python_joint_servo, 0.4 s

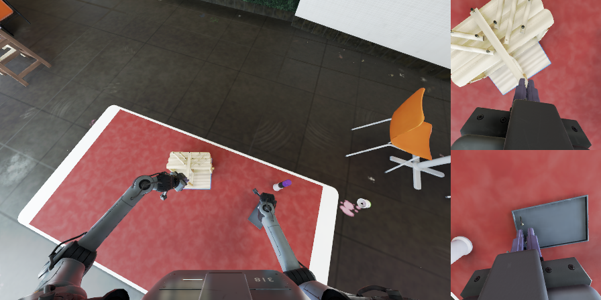R joints -16 -1 -9 71 26 -63 117, 227 -252 23, -14 -16 -98, -77 64 0, 10. L joints -1 41 -31 99 -48 -42 42, 366 227 186, 22 -21 -95, -71 -71 0, 6. Torso joints 703. Base. Head 0 69. Camera 216 0 1050, 36 0 -93, 0 -100 0
right.servo_j([-0.271, -0.011, -0.160, 1.247, 0.448, -1.105, 2.034])
right.gripper.move(0.010)
left.servo_j([-0.009, 0.712, -0.547, 1.726, -0.834, -0.728, 0.735])
left.gripper.move(0.006)
torso.move(0.703)
base.move(0.000, 0.000, 0.000)
head.move(-0.001, 1.200)

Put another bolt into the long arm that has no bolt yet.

right.servo_j([-0.272, -0.009, -0.160, 1.247, 0.447, -1.105, 2.035])
left.servo_j([-0.008, 0.709, -0.551, 1.720, -0.827, -0.727, 0.728])
left.gripper.move(0.000)
head.move(0.001, 1.199)
